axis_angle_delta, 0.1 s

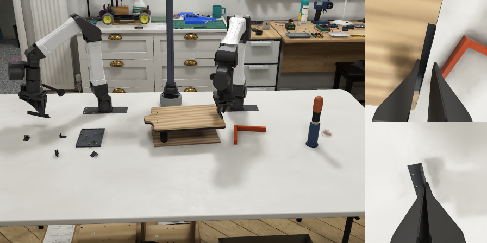R 194 -543 53, 7 -13 -99, 97 -21 9, 1. L 297 193 100, 0 -1 -100, -9 100 -1, 18. Camera 1876 -40 835, -90 5 -44, 5 100 0

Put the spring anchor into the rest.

right position: 2.1 1.1 1.3; rotation: -0.29 -0.08 0.95 11.2; gripper: 0.0
left position: 0.0 0.0 0.0; rotation: 0.85 0.52 0.10 0.1
